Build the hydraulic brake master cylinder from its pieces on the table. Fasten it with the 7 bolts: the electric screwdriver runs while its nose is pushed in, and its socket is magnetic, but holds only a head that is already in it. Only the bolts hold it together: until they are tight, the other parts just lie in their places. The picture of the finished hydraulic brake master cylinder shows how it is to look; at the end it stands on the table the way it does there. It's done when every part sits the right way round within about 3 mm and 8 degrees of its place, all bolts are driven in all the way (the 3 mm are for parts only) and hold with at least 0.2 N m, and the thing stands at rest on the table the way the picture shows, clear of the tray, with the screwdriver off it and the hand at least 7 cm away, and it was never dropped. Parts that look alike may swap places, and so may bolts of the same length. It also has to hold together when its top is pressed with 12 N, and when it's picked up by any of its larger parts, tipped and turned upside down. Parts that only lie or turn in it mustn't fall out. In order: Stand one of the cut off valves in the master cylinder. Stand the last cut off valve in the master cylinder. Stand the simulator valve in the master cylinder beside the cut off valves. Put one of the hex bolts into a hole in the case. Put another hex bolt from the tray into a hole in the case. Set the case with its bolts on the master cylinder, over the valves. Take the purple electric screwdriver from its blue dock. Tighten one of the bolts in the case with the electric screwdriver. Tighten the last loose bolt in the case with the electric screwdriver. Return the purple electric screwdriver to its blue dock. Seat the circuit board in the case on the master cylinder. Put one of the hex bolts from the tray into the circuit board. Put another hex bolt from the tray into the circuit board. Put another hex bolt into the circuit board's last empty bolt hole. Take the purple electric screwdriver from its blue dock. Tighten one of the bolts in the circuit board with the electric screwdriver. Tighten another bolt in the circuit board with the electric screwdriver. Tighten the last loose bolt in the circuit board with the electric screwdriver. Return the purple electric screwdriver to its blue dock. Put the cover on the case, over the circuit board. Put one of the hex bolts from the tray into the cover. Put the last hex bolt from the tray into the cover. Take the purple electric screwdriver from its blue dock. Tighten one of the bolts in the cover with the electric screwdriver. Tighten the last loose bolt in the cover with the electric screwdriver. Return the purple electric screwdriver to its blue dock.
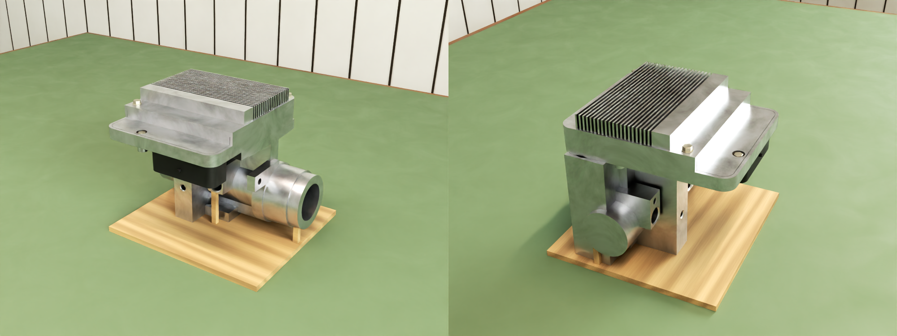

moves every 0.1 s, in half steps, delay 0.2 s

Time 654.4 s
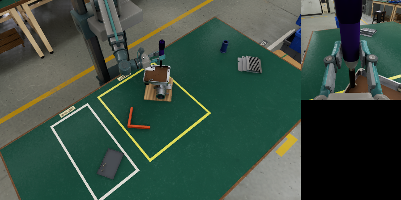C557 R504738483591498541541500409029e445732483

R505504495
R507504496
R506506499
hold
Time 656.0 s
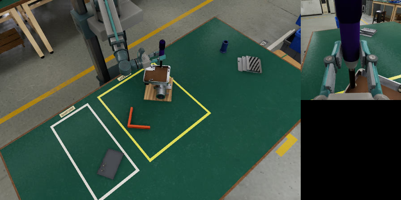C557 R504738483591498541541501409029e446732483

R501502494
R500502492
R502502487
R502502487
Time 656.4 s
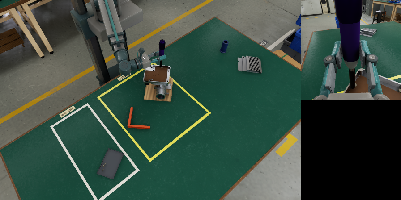C557 R504738483591498541541501409029e446732483

hold
R501502494
R500502498
R500502502
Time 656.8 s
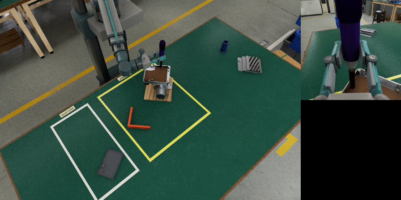C557 R504738481591498541541501409029e446732481

R499502506
R500502508
hold
hold
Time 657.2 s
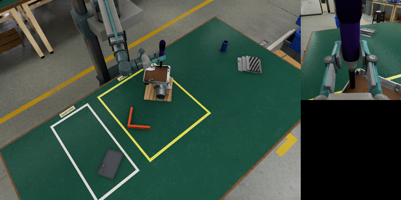C557 R504738482591498541541500409029e446732482

hold
hold
hold
hold
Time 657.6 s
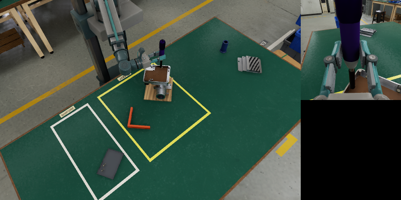C557 R504738482591498541541500409029e446732482

hold
hold
hold
R500500500
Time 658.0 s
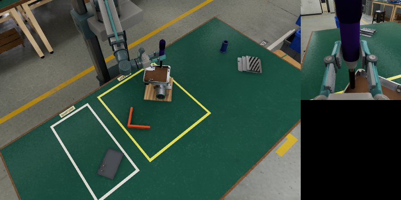C557 R504738482591498541541500409029e446732483

R500498500
R500492500
R500486502
R502480498
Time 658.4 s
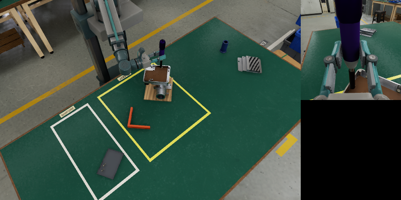C557 R504738482591498541541500409029e446732483

R503478493
R506482487
R507494484
R506502487
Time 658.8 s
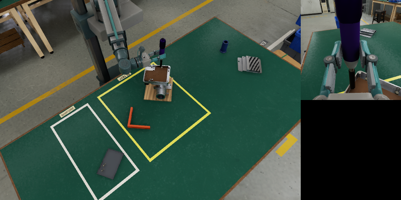C557 R505735482591499541541501409029e446730482

R504506491
hold
hold
hold
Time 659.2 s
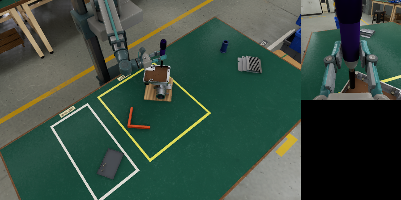C557 R505735480591499541541501409029e447729480

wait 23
R498498502
R499498504502500498500
R497498507503500495500
R495498507503500493500
R494500509503500493500
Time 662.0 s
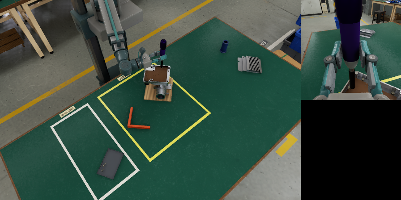C557 R505735480591498541541501409029e447730480

R492502510503500493500
R493506507
R497510505
R498510502500500498500
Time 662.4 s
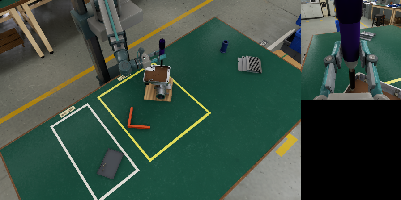C557 R505735481591494541541501409029e446731482

R500508500
R500506500
R500506500
hold
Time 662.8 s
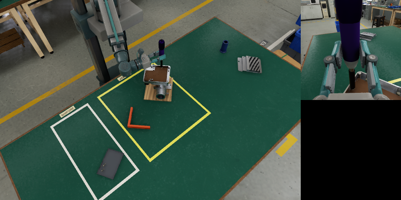C557 R504737482591493541541500409029e446733482

hold
R500502500
hold
hold
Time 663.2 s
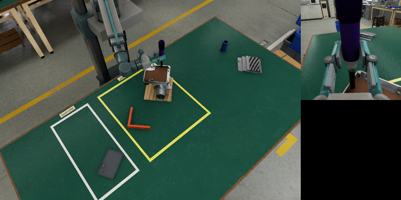C557 R504738482591493541541500409029e446734482

hold
hold
R500500500
hold
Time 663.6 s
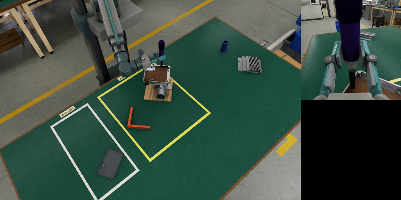C557 R504738482591493541541500409029e446734482

hold
hold
hold
hold
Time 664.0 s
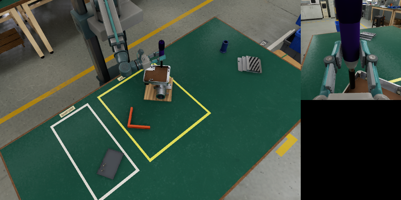C557 R504738482591493541541500409029e446734482

hold
hold
hold
R498500498
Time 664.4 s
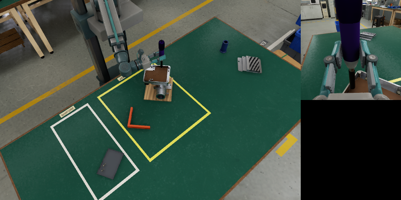C557 R504738482591493541541500409029e446734482

hold
hold
R498500498
hold
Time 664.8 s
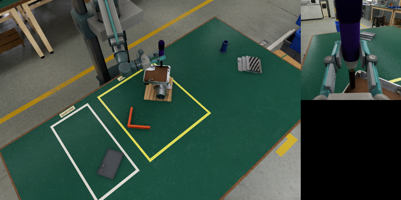C557 R504738482591493541541500409029e446734482

R500500500
R502500502
hold
R505500503
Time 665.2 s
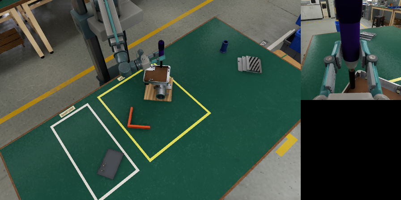C557 R504738482591493541541500409029e445734482

hold
hold
R502502502
hold
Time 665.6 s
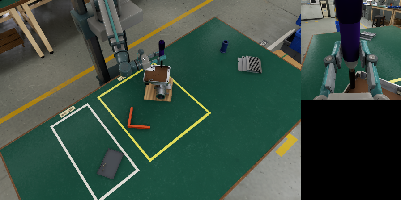C557 R504738482591493541541500409029e446734482

R500500500
hold
hold
hold
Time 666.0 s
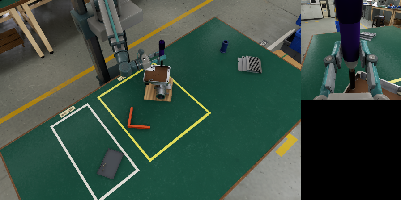C557 R504738482591493541541500409029e446734482

hold
hold
hold
hold
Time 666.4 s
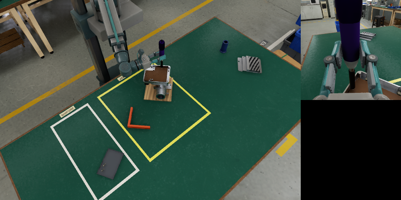C557 R504738482591493541541500409029e446734482

R500502498
hold
R502504498
R502504500
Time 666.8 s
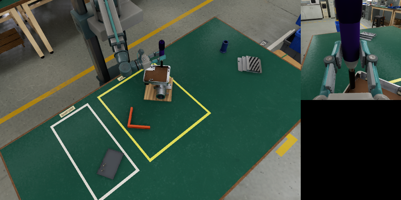C557 R504738482591493541541500409029e446734482

R502504502
hold
R500502502
R498504502
